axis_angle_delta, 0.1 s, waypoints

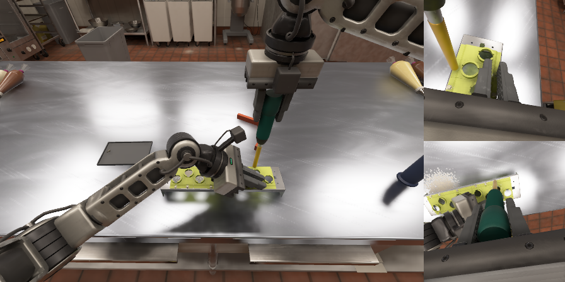R 431 -114 220, 4 0 -100, 0 -100 0, 34. L 375 -115 60, 1 -83 -56, -100 0 -1, 10. Base. Head 0 45. Camera 121 0 452, 71 0 -71, 0 -100 0

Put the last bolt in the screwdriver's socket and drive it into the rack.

right position: 0.6 0.7 2.1; rotation: -0.41 -0.21 0.89 0.1; gripper: 2.5
left position: -0.1 0.2 -0.5; rotation: 0.63 0.78 0.02 0.5; gripper: 0.9
base: 0.1 0.0 0.0
head: -0.2 -0.7
